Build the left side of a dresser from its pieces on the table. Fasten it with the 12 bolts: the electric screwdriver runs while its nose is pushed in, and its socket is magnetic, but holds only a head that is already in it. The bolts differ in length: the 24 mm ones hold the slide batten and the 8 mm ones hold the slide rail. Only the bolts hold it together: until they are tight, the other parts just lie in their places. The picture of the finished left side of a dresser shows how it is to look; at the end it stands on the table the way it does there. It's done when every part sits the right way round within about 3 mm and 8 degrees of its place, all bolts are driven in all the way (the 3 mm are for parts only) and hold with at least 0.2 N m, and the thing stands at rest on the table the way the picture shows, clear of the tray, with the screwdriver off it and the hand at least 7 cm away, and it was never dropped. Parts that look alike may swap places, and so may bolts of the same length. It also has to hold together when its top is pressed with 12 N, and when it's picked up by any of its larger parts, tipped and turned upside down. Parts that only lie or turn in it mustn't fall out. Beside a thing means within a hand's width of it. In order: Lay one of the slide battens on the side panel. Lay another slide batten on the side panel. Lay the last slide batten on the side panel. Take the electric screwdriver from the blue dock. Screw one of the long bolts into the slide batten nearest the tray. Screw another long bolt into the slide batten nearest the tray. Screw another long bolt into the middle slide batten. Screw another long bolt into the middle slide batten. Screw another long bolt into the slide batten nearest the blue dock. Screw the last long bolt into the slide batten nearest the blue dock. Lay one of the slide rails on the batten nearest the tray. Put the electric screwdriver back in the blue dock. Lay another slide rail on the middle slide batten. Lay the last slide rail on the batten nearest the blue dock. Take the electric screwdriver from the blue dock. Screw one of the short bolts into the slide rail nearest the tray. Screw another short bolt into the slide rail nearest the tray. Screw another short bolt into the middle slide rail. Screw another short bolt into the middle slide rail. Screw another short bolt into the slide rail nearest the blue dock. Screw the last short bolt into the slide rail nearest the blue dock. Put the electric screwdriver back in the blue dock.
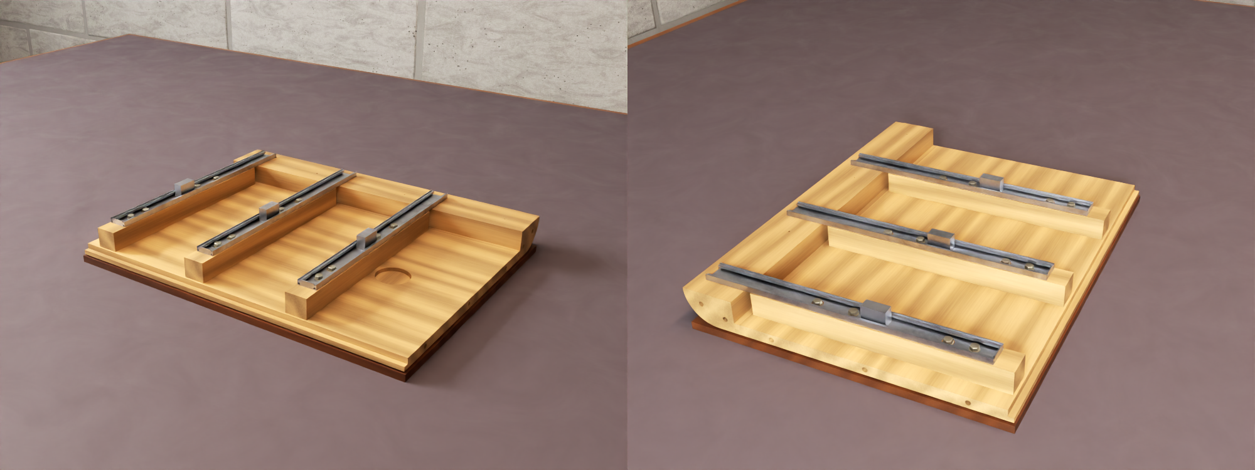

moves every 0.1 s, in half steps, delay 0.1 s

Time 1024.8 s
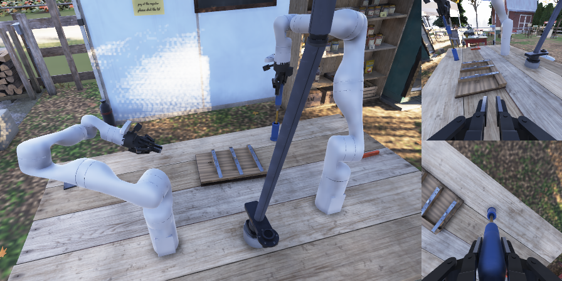C534 R579636555501600500564500577032e614547485 L432670487593536490489500401014e347625419

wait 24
R500500500
R499510502
R499524502
R500542500
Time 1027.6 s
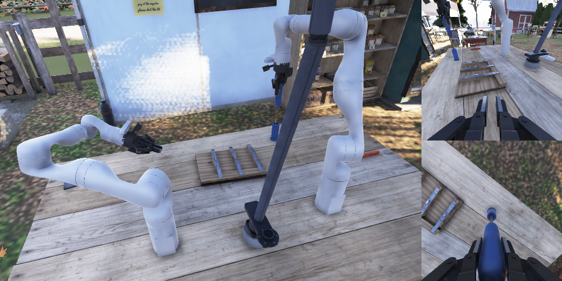C534 R579639555501600500564500577032e614548486 L432670487593536490489500401014e347625419

R501552498
R503558499
R502560501
R502556501
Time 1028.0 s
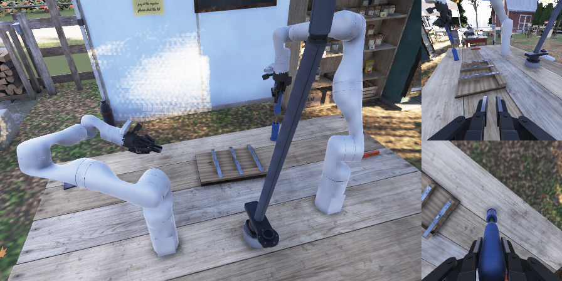C534 R580652555501600499564500577032e614550489 L432670487593536490489500401014e347625419

R502548501e508510515
R500534500502500501500
R500524500
R498516499
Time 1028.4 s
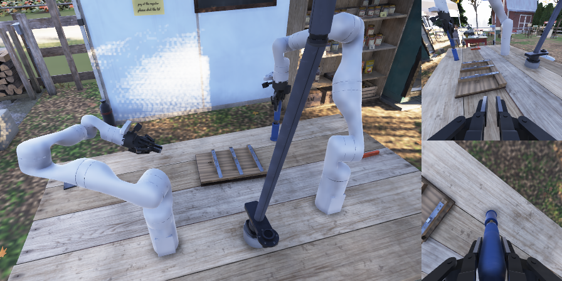C534 R580661556501600500564499577032e615551492 L432670487593536490489500401014e347625419

R498512499
R498506499
hold
hold
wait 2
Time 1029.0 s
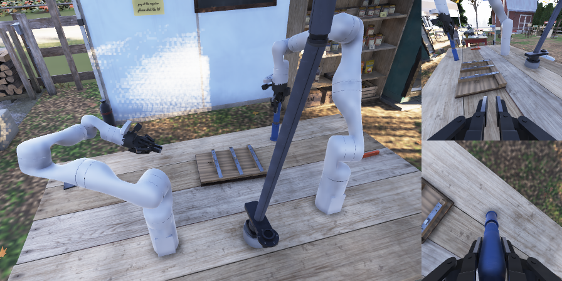C534 R580662555501600500564500577032e615552492 L432670487593536490489500401014e347625419

hold
hold
R500502500500500500528
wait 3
R500498500
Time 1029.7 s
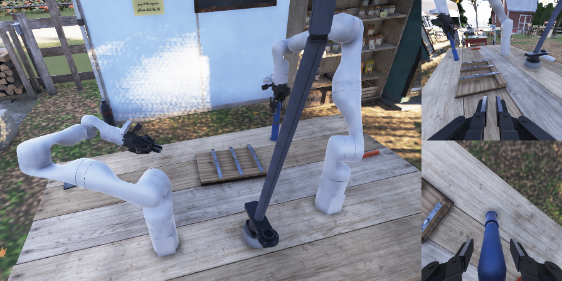C534 R580662555501600500564500577060e615552492 L432670487593536490489500401014e347625419

R500488500
R500474500
R500452500
R501436498
